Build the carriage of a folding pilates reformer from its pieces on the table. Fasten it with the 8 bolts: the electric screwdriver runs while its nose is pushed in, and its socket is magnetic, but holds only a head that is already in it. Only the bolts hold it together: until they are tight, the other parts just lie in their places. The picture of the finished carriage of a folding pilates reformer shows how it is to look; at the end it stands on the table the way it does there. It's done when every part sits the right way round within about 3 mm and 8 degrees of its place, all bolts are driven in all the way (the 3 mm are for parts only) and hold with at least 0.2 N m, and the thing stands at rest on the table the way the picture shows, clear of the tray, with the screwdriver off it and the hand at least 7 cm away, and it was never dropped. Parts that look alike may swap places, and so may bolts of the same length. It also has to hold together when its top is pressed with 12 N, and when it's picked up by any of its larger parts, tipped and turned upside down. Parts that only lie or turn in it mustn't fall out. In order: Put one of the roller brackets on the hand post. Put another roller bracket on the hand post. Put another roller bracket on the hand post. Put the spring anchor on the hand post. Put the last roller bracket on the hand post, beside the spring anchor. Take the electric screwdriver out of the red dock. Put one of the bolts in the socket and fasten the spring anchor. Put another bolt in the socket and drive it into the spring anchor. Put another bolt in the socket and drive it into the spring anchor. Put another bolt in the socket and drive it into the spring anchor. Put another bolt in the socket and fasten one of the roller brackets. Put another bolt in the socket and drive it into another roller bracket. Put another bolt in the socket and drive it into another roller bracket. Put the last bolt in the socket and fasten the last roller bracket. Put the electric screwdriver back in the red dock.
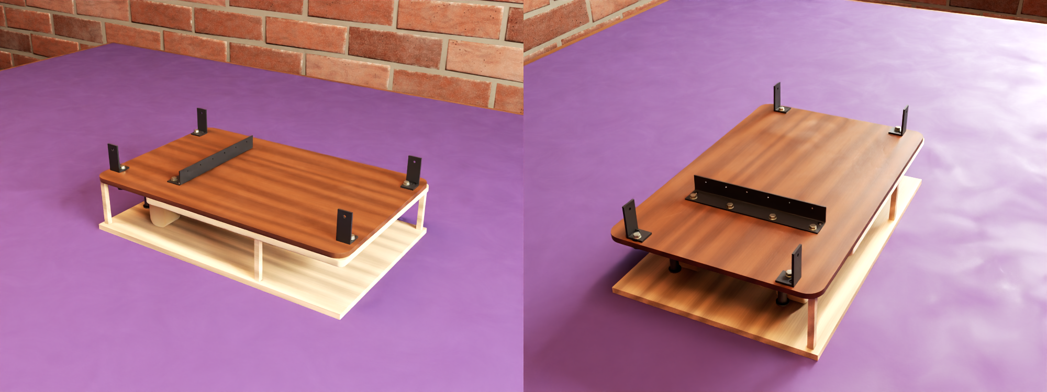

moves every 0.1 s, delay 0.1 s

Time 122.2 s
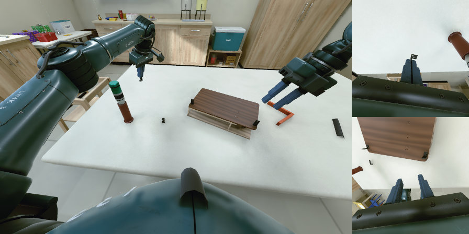C545 R579561330465593504590535476038e628532263 L452569398468593518451500413001e438529321 E506545

R535529502494514487500
R532536502496513488500
R530539501497512488500e502504495
R528539501498511489500
R524535501498509490500
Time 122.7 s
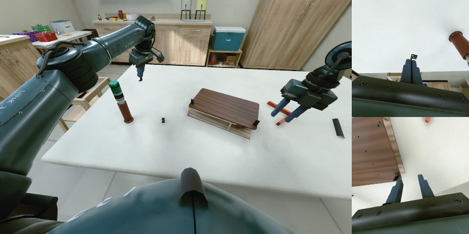C545 R597579331489599502586511450038e629534260 L452569398468593519451500413001e437528321 E506545

R520530501498508492500
R513521501499505494500
R508512501500503496500
R503506501
hold
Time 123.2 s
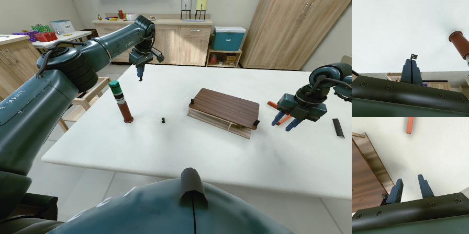C545 R605591332500600500581500441038e629537260 L452569398468593519451500413001e437528321 E506545

hold
hold
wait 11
B500498500
B501495500
B502491500
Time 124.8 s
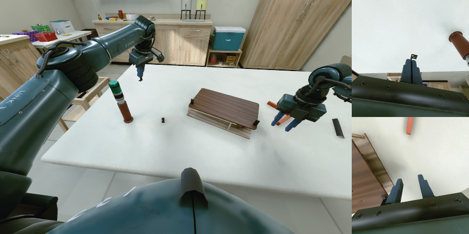C545 R605591332500600500581500441038e629537260 L452569398468593519451500413001e437528321 E506545

B502488500
B503484500
B503480500
B504477500
B504475500
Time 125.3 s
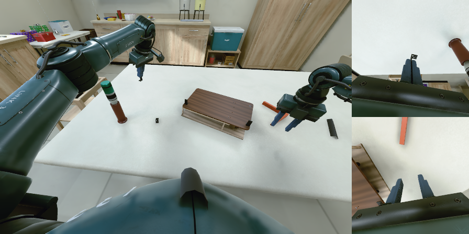C545 R605592332500600500581500441038e628537260 L452569398468593519451500413001e436528321 E506545

B505472500
B505469500
B506467500
B506466500
B506464499
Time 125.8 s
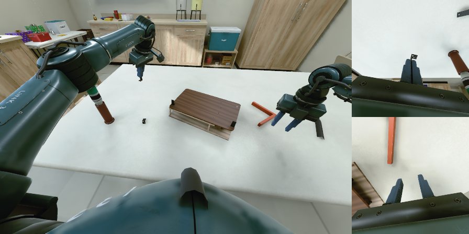C545 R605592332500600500581500441038e627537260 L452569398468593519451500413001e436528321 E506545

B506463499
B507463500
B507462500
R500500500 B506462500
B506463500
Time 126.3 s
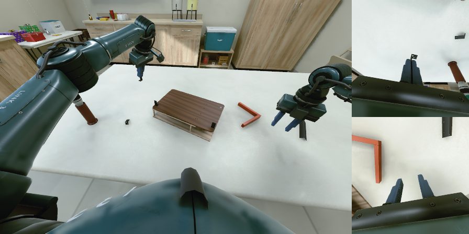C545 R605592332500600500581500441038e627537260 L452569398468593519451500413001e435528321 E506545

B506464500
B506465500
B506466500
B506468500
B505471500
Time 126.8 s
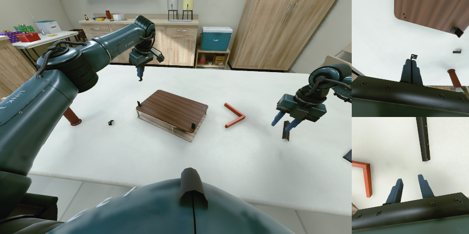C545 R605592332500600500581500441038e627537260 L452569398468593519451500413001e436528321 E506545

B504474500
B504476500
B504479500
R500500500 B503482500
B502486500
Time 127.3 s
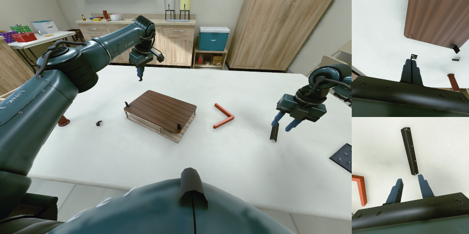C545 R605592332500600500581500441038e628537260 L452569398468593519451500413001e436528321 E506545

B502490500
B501494499
B501497499
hold
hold
